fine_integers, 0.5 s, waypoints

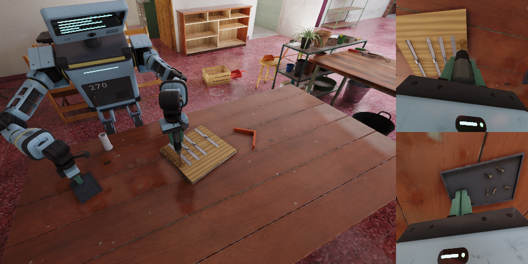R 548 -237 15, 1 0 -100, 92 40 1, 2. L 662 232 189, 0 2 -100, -2 -100 -2, 34. Base. Camera 1260 88 766, -70 29 -66, 40 91 -3
54756,-23656,1506,17176,26224,98,181,66249,23230,18947,-31208,296,3,3361,0,0,0

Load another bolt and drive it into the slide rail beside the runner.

54710,-23760,1506,17161,26216,88,41,66227,23677,18147,-31471,-1,1,0,-2,-27,0
